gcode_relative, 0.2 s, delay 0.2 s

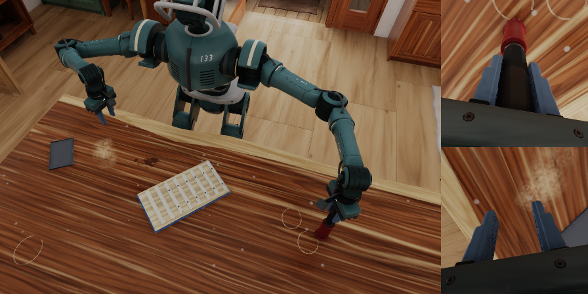R 331 -280 175, 1 -1 -100, 99 -17 1, 40. L 465 599 168, 0 1 -100, -86 -50 -1, 28. Base. Camera 978 407 1072, -57 -20 -80, -32 95 -1

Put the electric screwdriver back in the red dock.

T2 G91 G1 X0.7 Y-0.1 Z-1.5 A0.1 B0.1 C-0.1 S50.5
